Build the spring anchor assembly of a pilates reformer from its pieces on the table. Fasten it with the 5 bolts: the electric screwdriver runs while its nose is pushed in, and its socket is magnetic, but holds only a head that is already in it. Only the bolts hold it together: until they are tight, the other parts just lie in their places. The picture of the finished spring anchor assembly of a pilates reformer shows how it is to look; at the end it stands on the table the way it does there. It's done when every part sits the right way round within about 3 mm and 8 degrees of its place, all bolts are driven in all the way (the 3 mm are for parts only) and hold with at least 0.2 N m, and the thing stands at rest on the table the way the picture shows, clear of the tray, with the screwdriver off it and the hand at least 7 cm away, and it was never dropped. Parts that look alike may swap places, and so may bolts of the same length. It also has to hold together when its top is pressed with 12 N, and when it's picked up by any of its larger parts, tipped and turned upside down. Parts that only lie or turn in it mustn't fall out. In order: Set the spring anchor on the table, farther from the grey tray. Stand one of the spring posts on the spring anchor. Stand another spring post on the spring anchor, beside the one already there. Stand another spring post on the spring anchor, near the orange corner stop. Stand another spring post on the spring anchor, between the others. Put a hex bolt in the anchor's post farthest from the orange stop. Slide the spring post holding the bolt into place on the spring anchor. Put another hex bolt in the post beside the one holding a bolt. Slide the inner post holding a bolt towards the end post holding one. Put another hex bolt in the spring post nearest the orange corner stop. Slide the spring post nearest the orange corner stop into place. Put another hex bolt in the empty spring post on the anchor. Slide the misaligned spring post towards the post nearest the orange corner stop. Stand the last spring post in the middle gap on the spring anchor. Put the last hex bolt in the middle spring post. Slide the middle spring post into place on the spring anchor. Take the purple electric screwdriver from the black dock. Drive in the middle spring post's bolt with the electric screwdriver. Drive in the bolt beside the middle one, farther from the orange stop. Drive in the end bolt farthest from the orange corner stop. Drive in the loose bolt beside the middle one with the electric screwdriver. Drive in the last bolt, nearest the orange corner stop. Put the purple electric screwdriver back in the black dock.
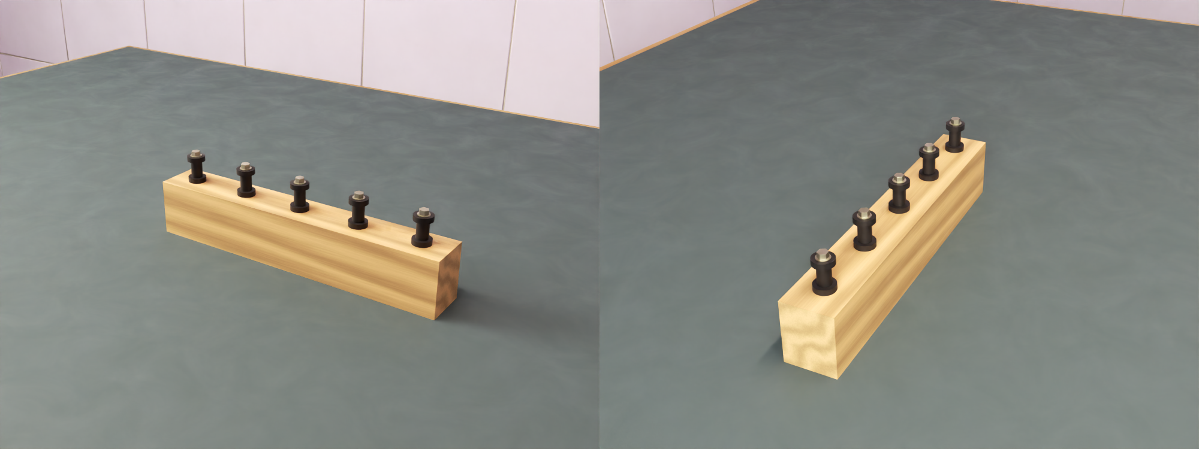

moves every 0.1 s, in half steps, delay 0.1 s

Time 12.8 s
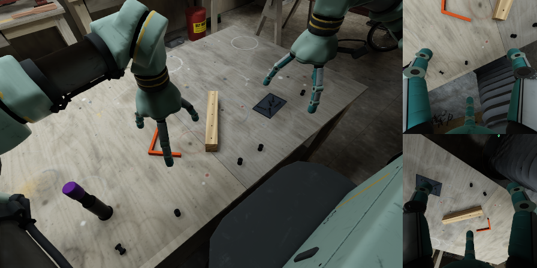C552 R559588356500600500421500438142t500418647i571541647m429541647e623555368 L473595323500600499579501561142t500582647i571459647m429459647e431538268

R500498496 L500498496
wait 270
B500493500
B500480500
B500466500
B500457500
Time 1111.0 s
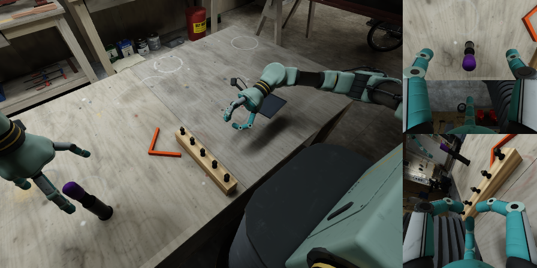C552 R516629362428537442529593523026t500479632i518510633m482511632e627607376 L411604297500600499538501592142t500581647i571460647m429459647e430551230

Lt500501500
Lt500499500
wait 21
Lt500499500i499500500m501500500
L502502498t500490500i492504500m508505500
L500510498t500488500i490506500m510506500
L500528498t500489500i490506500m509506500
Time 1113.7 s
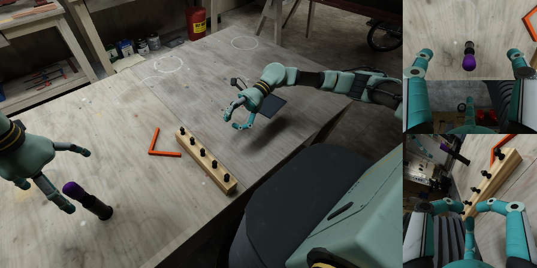C552 R516629362428537442529593523026t500479632i518510633m482511632e627607376 L411604297500600499538501592137t500576647i566462647m434462647e430551230

L498548498t500492499i491505499m509505499
L500568498t500494500i490505500m509505500
L500582498t500495500i490506500m510505500
L502590498t500494500i490506500m510506500
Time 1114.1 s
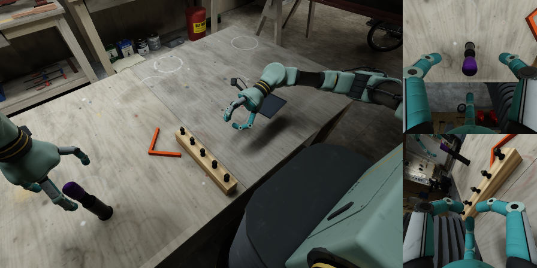C552 R516629362428537442529593523026t500479632i518510633m482511632e627607376 L411610297500600499538501592114t500566647i556468647m444468647e430554230

L502592496t500493500i490506500m510506500
L504586496t500492500i490506500m510506500
L504576496t500492500i490506498m510506499
L504562498t500492500i490506494m510506495
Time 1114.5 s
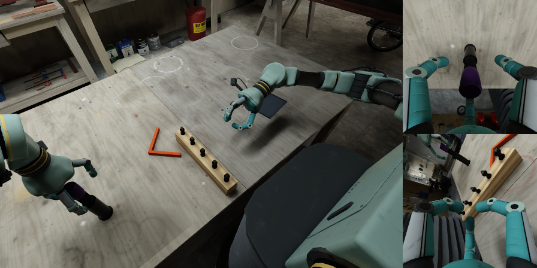C552 R516629362428537442529593523026t500479632i518510633m482511632e627607376 L410624297500600499538501592091t500558647i544475647m456474647e429561229

L502548500t500492500i490506490m510506490
L502534500t500491500i490506488m510506487
L502522500t500489495i496502494m504502494
L502512498t500488491i497502495m503502495
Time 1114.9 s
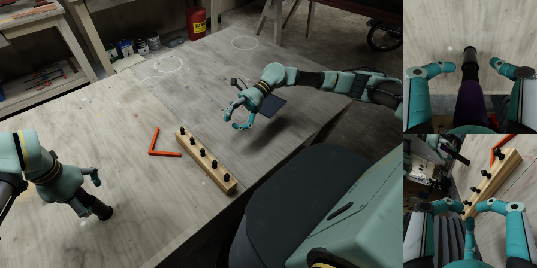C552 R516629362428537442529593523026t500479632i518510633m482511632e627607376 L411634297500600499538501592060t500547647i529483635m470483636e429566229

L502506498t500488488
Lt500491493i498501498m503501498
Lt500495501i495503498m505503497
Lt500497503i492504496m508505496
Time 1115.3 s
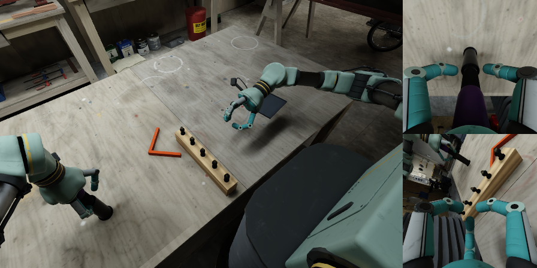C552 R516629362428537442529593523026t500479632i518510633m482511632e627607376 L411635297500600499538501592048t500533635i527484632m473484633e429567229

Lt500496500i491505495m509505495
Lt500503499i504498502m496498502
Lt500502495i507496503
Lm493496503
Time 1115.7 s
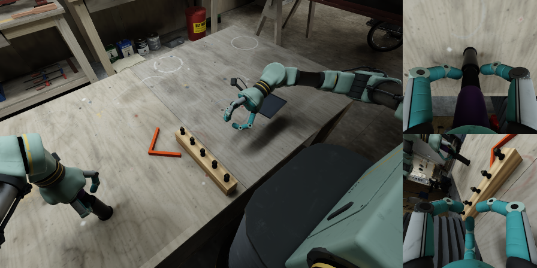C552 R516629362428537442529593523026t500479632i518510633m482511632e627607376 L411635297500600499538501592040t500531637i523487631m477487631e429567229

Li503498501
hold
Lt500500499
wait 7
Lt500498500i498501500m502501500
Lt500495500i496502500m504502500
Lm504502500
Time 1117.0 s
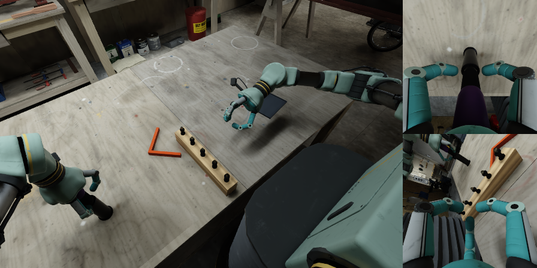C552 R516629362428537442529593523026t500479632i518510633m482511632e627607376 L411635297500600499538501592046t500531632i527485632m473485632e429567229

Li496502500m504502500
Lt500494500i496503500m504502500
Li496503500m504502500
Li496503500m504502500
